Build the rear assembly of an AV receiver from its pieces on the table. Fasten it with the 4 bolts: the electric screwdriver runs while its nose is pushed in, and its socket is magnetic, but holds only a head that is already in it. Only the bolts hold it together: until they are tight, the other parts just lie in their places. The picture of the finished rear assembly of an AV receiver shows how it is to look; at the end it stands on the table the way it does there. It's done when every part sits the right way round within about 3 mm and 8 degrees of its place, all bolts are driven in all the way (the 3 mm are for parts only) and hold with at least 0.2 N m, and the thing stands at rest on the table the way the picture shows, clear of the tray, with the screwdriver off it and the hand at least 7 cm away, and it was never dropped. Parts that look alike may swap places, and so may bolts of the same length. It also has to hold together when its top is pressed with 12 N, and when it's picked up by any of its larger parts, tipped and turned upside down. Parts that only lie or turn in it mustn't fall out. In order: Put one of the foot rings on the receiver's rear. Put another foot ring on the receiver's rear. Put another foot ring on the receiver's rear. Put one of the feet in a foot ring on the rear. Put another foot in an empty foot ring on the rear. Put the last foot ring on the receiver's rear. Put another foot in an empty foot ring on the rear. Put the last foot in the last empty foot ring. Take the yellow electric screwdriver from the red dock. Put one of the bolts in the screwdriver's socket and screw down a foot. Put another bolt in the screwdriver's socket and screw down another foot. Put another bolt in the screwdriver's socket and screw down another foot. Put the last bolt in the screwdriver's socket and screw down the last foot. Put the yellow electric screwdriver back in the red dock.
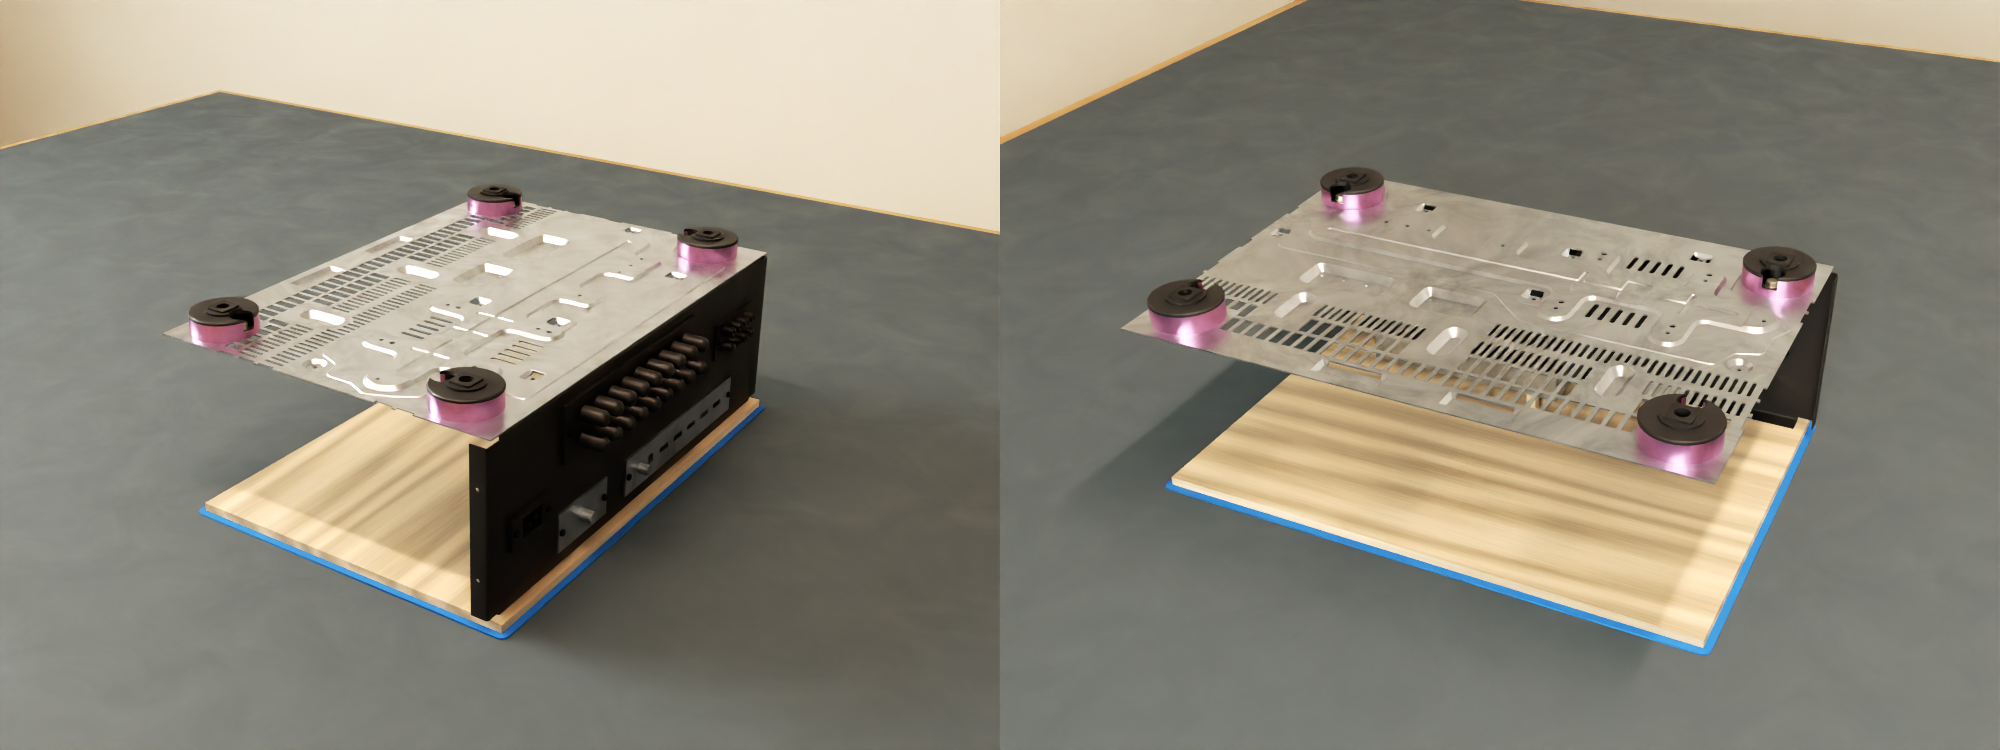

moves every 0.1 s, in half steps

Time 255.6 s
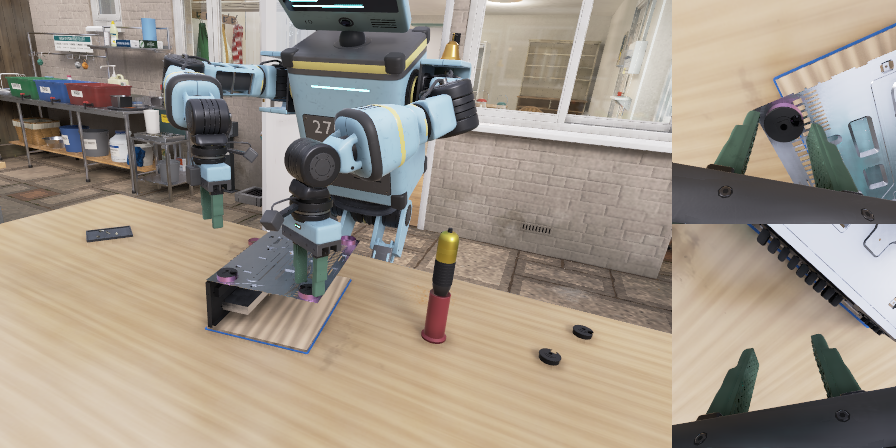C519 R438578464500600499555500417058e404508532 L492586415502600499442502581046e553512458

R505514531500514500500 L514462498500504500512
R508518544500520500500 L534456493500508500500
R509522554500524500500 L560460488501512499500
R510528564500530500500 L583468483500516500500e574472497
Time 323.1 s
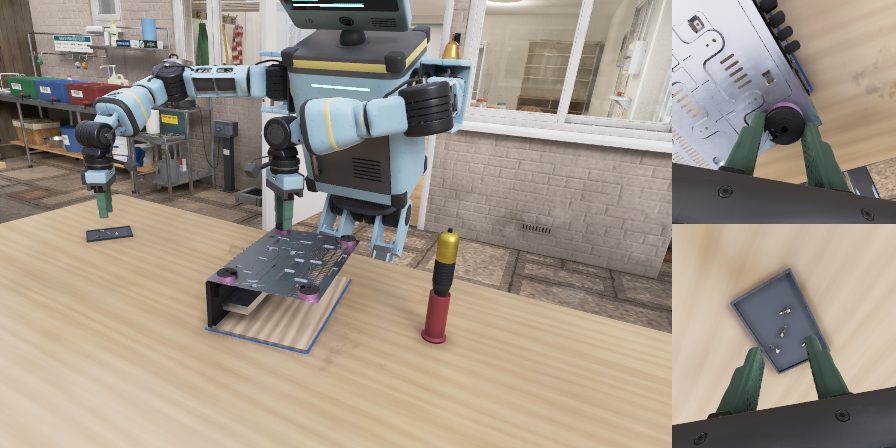C519 R345602531500600500524500403040e374514596 L473587488500600499452501588036e543513461

L500504500
hold
L499502501
L499502501
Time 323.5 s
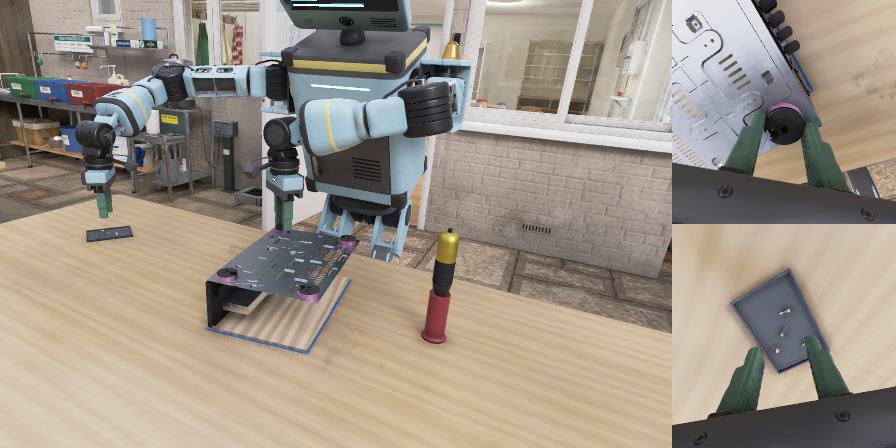C519 R345602531500600500524500403040e374514596 L472587488500600500452501588036e543513461

hold
hold
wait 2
L500500500500500500514
L500500500500500500510
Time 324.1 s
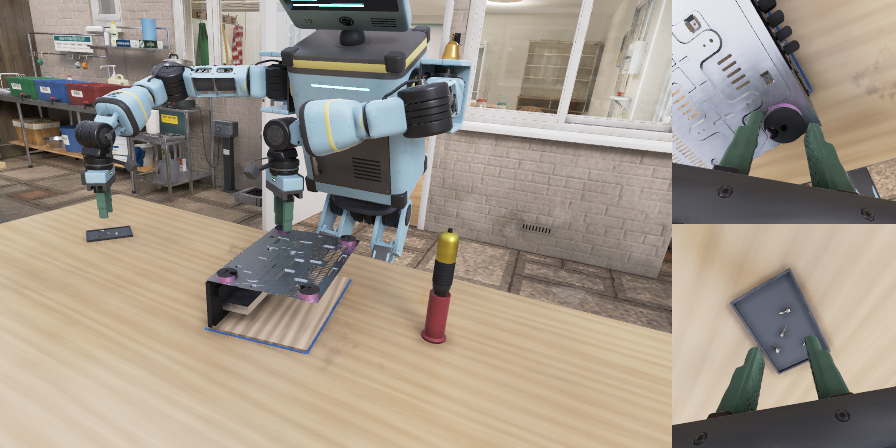C519 R345602531500600500524500403040e374514596 L472587488500600500452501588041e542513461

hold
hold
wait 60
L500498500
L501486499
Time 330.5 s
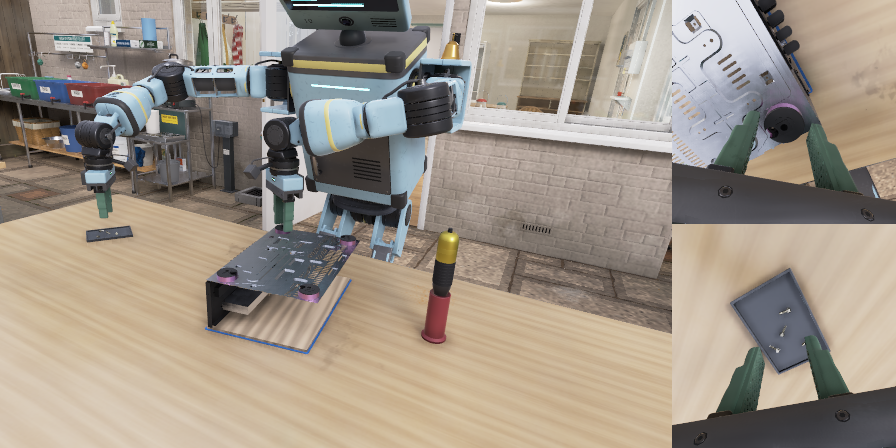C519 R345602531500600500524500403040e374514596 L472587488500600500452501588046e542513461

L503472497500500500520
L513458491
L529450481e534464490
L547450465
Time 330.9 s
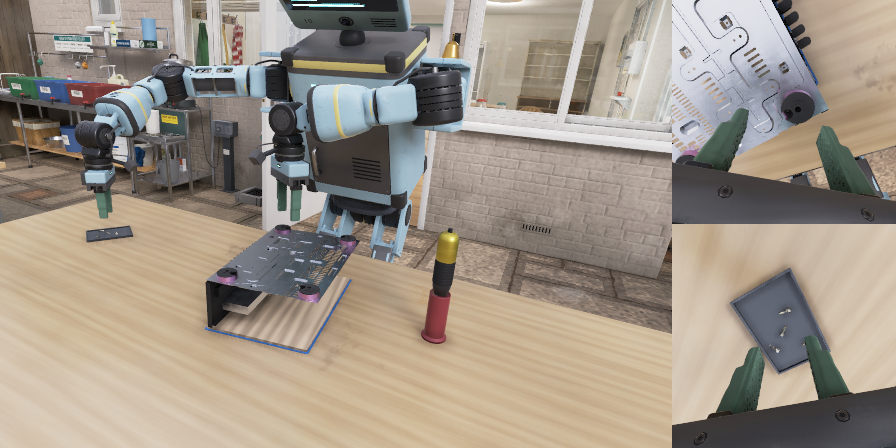C519 R345602532500600500524500403040e374514596 L477578485500600499452501588066e547508459

L561454451
L573460443
L579464441
L580468439
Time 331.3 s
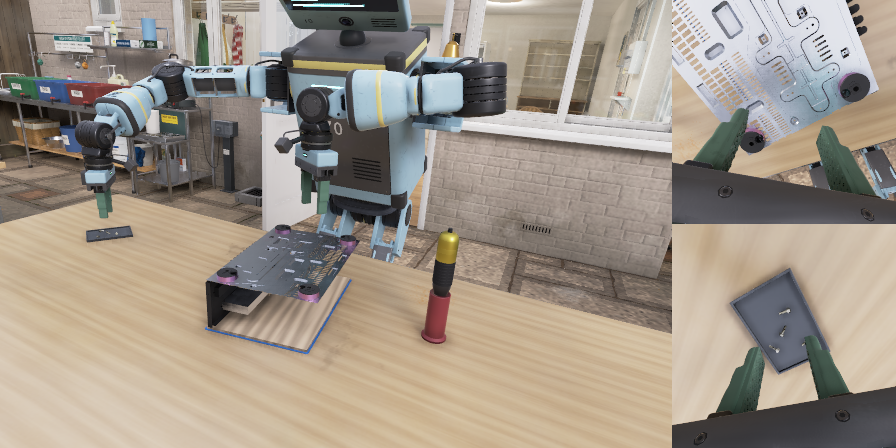C519 R345602531500600500524500403040e374514596 L490570474500600499452500588066e565503456

L580470439e590482503
L579470441
L580472442
L581470441
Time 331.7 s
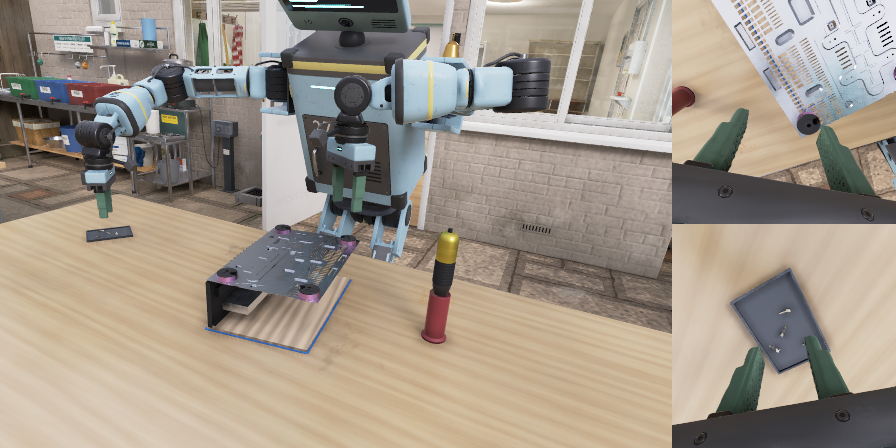C519 R345602532500600500524500403040e374515596 L508563460500600499452501588066e585500458

L581472441
L581472441e573492525
L581472441
L580472439
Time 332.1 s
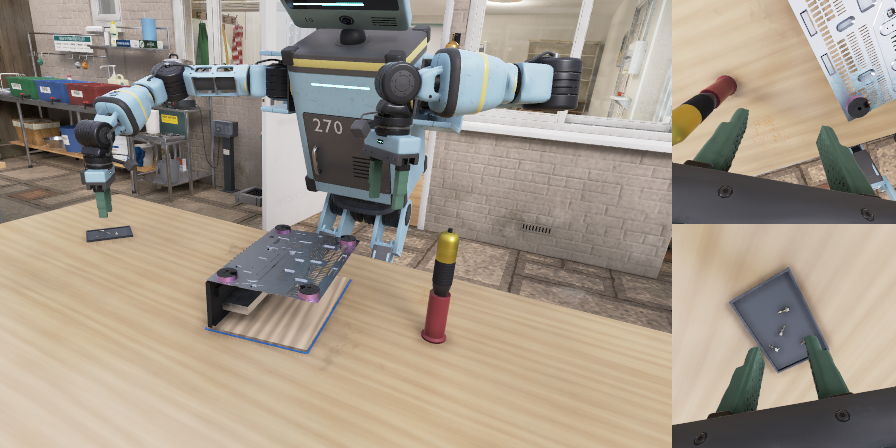C519 R345601531500600500524500403040e374514595 L528556446500600500452500588066e601499463

L580478439500500500500
L580482439
R500498500 L577496445
L567510452
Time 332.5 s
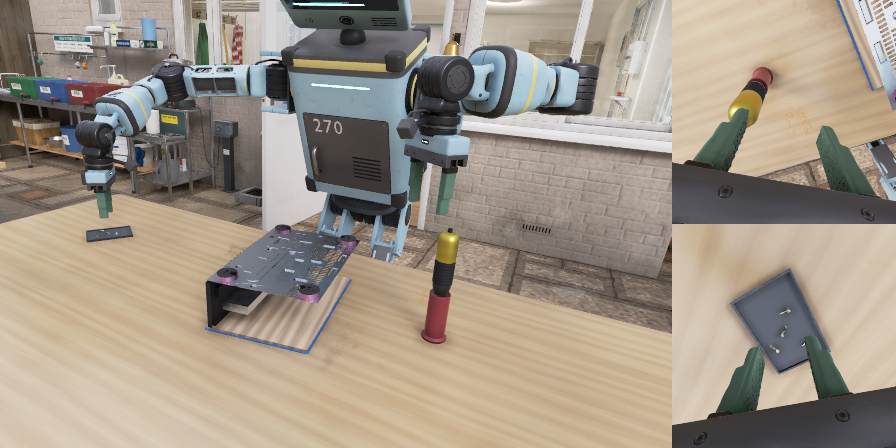C519 R345602532500600500524500403040e374514595 L545554433500600500452500588066e612501468

L552520459
L538518470e514502509
L528512480
L515504489
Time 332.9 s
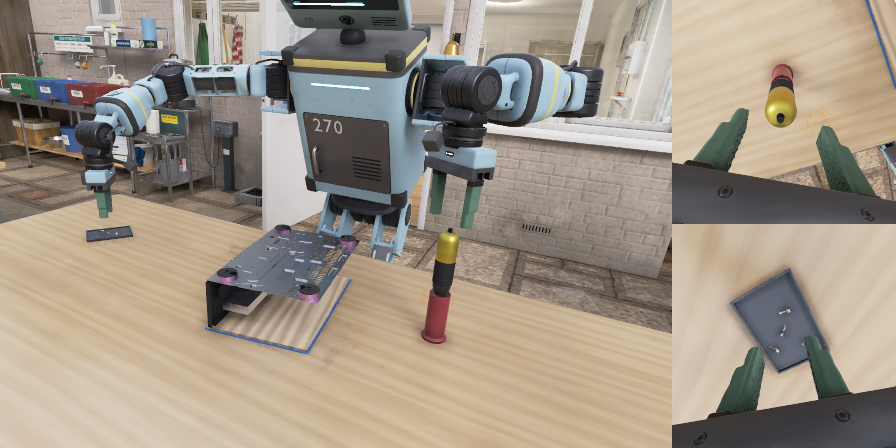C519 R345601531500600500524500403040e374514595 L552557427500600500452500588066e616502471

L506502495
hold
hold
hold
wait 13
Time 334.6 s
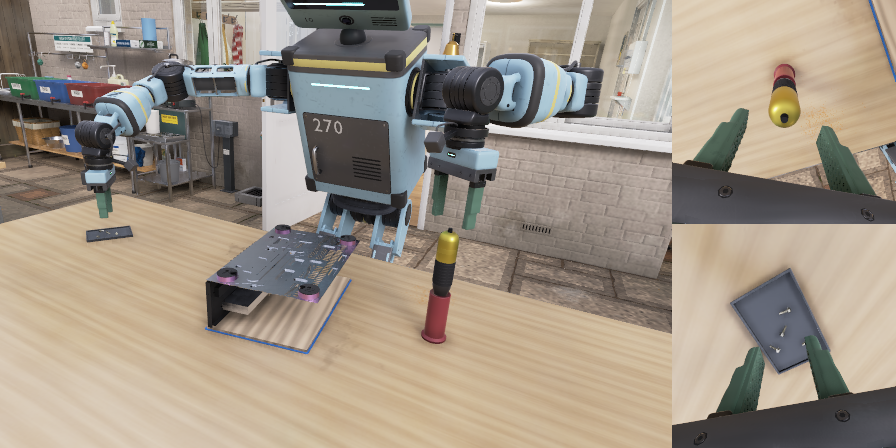C519 R345602532500600500524500403040e374514595 L553557426500600499452501588066e616502471

L500510500
L499526501
L499546501
L500562500
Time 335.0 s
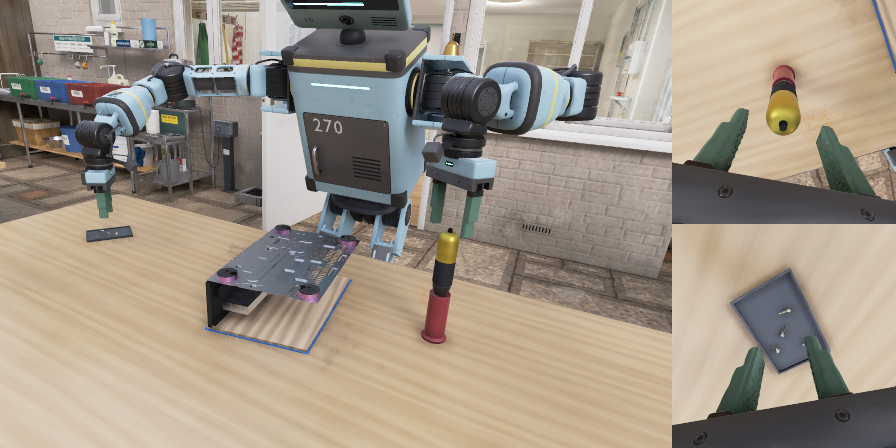C519 R345602532500600500524500403040e374514595 L553562427501600499452501588066e616504470

L500568500
L501568499
L501556499
L500540500
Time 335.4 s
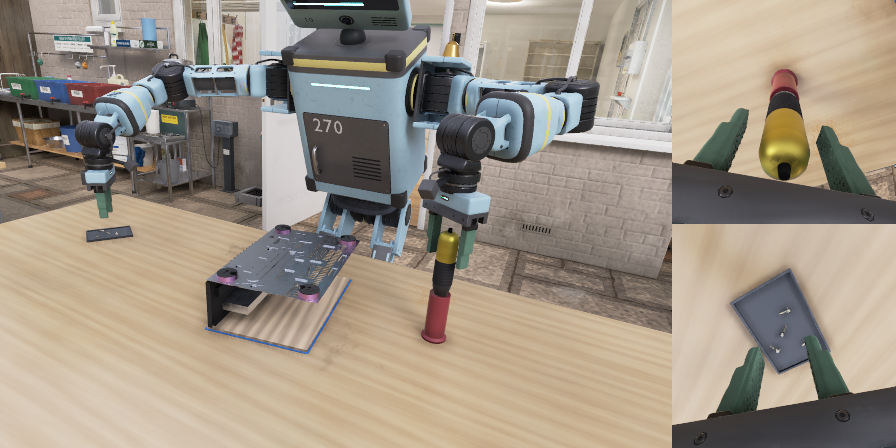C519 R345602532500600500524500403040e374514595 L553575427501600500452501588066e615509470

L500522500
L500510500
L500502500
L500500500500500500460
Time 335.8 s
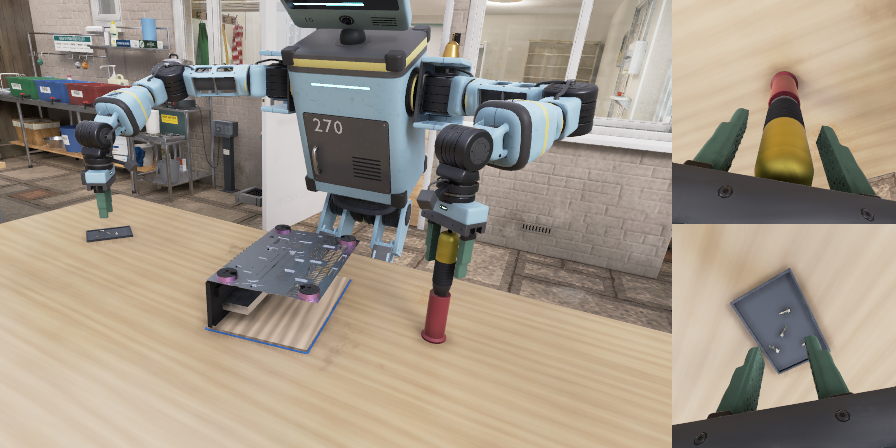C519 R345601531500600500524500403040e374514595 L553580426500600500452501588066e615510470

L500498500500500500460
L500498500500500500460
L500500500500500500460
L500500500500500500464
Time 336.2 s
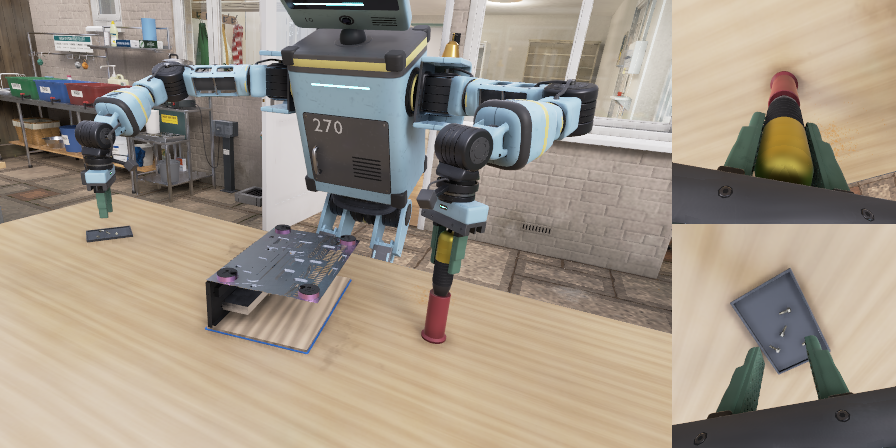C519 R345602532500600500524500403040e374514595 L553579427500600500452501588036e615510470

hold
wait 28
R500500500500500500469
R499502499500506500500 L500488500
R497504497500512500500 L500470500e504484502
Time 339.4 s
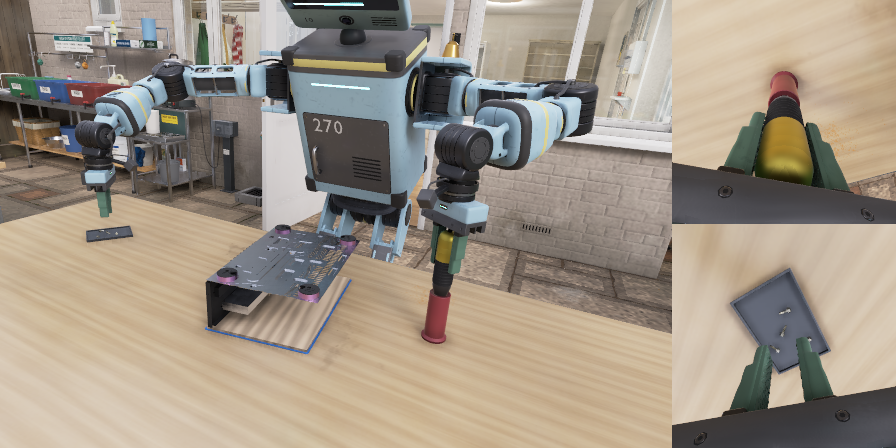C519 R345602531500600500523500403017e374514595 L553579427501600500452501588036e615510470

R496504496500516500500 L500448500
R494506497500522500500 L500430500
R492506494500528500500 L499414499
R492512494500532500500 L500414500
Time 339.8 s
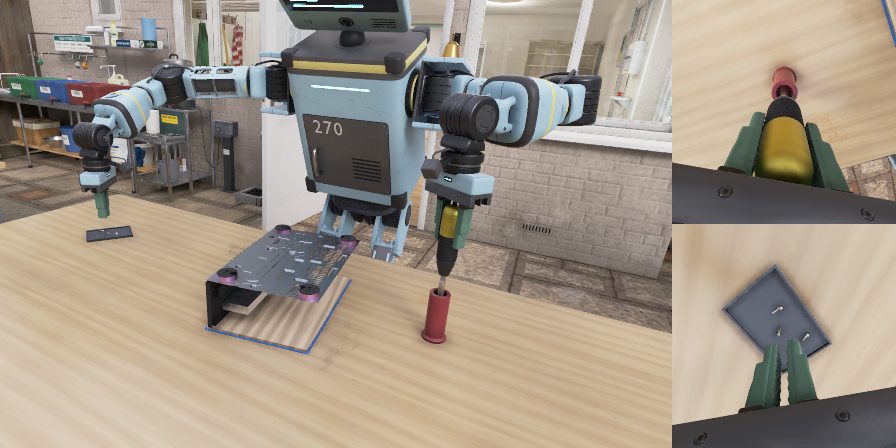C519 R344603530500600500506500400008e374516594 L553565426500600499452501588036e616505470

R490510493500536500500 L500420500
R489510494500536500500 L499430501
R489512494500536500500 L499448501
R488510492500536500500 L500462500e499482501
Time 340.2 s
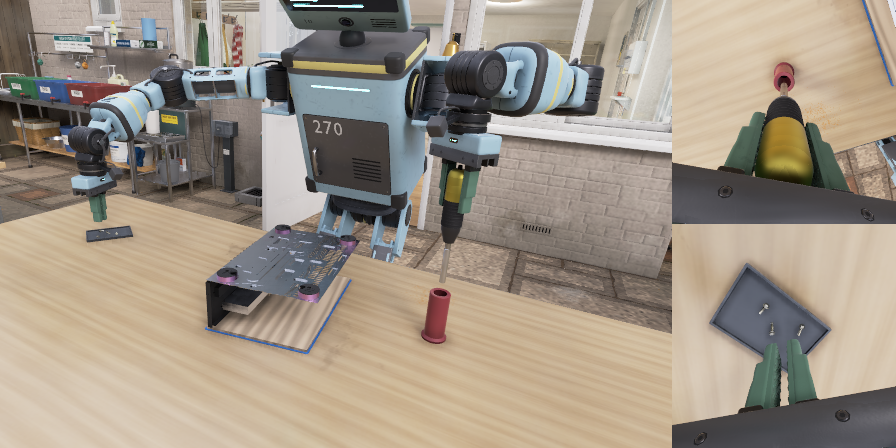C519 R342605529500600500479500402008e374517590 L553550427500600499452501588036e616501471

R489510491499536501500 L500478500
R490512493499538501500
R492514494500536500500
R492512494500534500500e504502480
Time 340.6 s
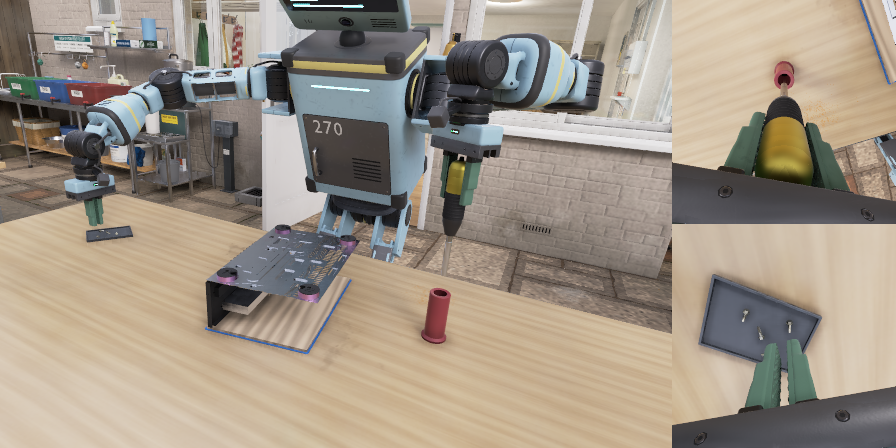C519 R339608527500600500453500412008e375519587 L553548427500600500452501588036e616499471

R493510495500530500500
R496510498500524500500
R500512500500516500500
R500510500500510500500
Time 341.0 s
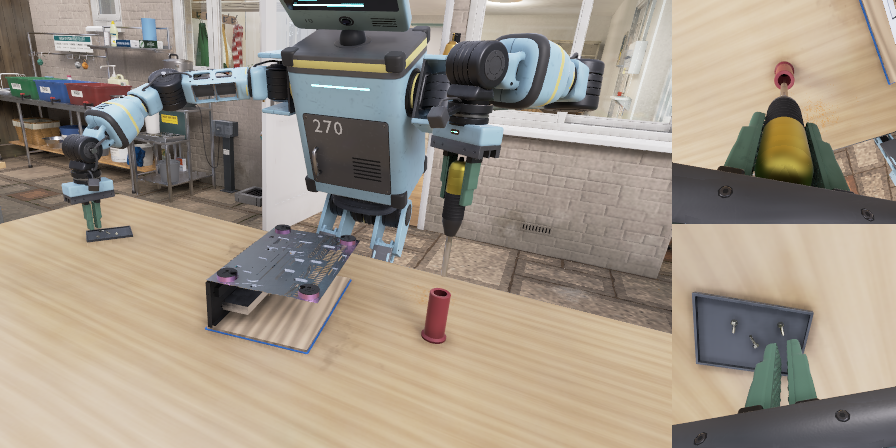C519 R339610527500600500438500422008e375520584 L553548426500600500452501588036e616499471

R500506500500506500500
hold
hold
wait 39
R500502500
